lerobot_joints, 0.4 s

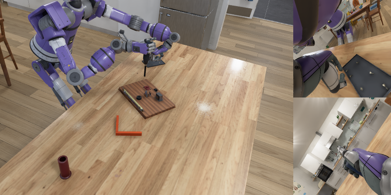R joints 64 17 -44 115 -19 -47 139, 595 56 1076, 53 84 8, 84 -54 4, 0, tips 66 95 80, 21 41 80, 5 38 78, -11 35 75. L joints 93 31 -52 35 85 -115 -137, 516 302 801, -5 -5 -100, 77 64 -7, 2, tips 18 -35 107, 18 -59 108, 6 -44 74, -10 -40 66. Torso joints 383. Base. Camera 1054 -1205 1717, -28 74 -62, 91 41 8
{"right_j1.pos": 63.9, "right_j2.pos": 16.6, "right_j3.pos": -44.4, "right_j4.pos": 114.7, "right_j5.pos": -19.3, "right_j6.pos": -46.6, "right_j7.pos": 138.9, "right_grip.pos": 0, "right_thumb_x.pos": 66.4, "right_thumb_y.pos": 94.7, "right_thumb_z.pos": 80.0, "right_index_x.pos": 21.3, "right_index_y.pos": 40.6, "right_index_z.pos": 79.9, "right_middle_x.pos": 4.7, "right_middle_y.pos": 37.9, "right_middle_z.pos": 77.5, "right_ring_x.pos": -10.8, "right_ring_y.pos": 35.4, "right_ring_z.pos": 74.9, "left_j1.pos": 93.0, "left_j2.pos": 31.0, "left_j3.pos": -52.2, "left_j4.pos": 35.2, "left_j5.pos": 85.4, "left_j6.pos": -115.4, "left_j7.pos": -137.2, "left_grip.pos": 2, "left_thumb_x.pos": 17.5, "left_thumb_y.pos": -34.7, "left_thumb_z.pos": 106.6, "left_index_x.pos": 18.2, "left_index_y.pos": -59.1, "left_index_z.pos": 107.6, "left_middle_x.pos": 6.4, "left_middle_y.pos": -43.6, "left_middle_z.pos": 73.8, "left_ring_x.pos": -9.8, "left_ring_y.pos": -40.0, "left_ring_z.pos": 66.0, "t1.pos": 382.9, "forward.pos": 0.0, "left.pos": 0.0, "turn_left.pos": 0.0}

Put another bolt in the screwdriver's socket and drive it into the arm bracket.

{"right_j1.pos": 64.2, "right_j2.pos": 16.8, "right_j3.pos": -44.5, "right_j4.pos": 114.9, "right_j5.pos": -18.8, "right_j6.pos": -47.1, "right_j7.pos": 138.5, "right_grip.pos": 0, "right_thumb_x.pos": 64.2, "right_thumb_y.pos": 95.3, "right_thumb_z.pos": 80.1, "right_index_x.pos": 21.6, "right_index_y.pos": 41.5, "right_index_z.pos": 73.8, "right_middle_x.pos": 4.9, "right_middle_y.pos": 39.0, "right_middle_z.pos": 71.6, "right_ring_x.pos": -10.8, "right_ring_y.pos": 36.3, "right_ring_z.pos": 70.1, "left_j1.pos": 91.5, "left_j2.pos": 29.6, "left_j3.pos": -53.3, "left_j4.pos": 29.6, "left_j5.pos": 83.2, "left_j6.pos": -112.8, "left_j7.pos": -143.5, "left_grip.pos": 2, "left_thumb_x.pos": 17.6, "left_thumb_y.pos": -34.8, "left_thumb_z.pos": 106.7, "left_index_x.pos": 18.0, "left_index_y.pos": -58.9, "left_index_z.pos": 107.6, "left_middle_x.pos": 6.3, "left_middle_y.pos": -43.5, "left_middle_z.pos": 73.9, "left_ring_x.pos": -9.8, "left_ring_y.pos": -39.9, "left_ring_z.pos": 66.1, "t1.pos": 382.9, "forward.pos": -0.1, "left.pos": -0.1, "turn_left.pos": 0.0}
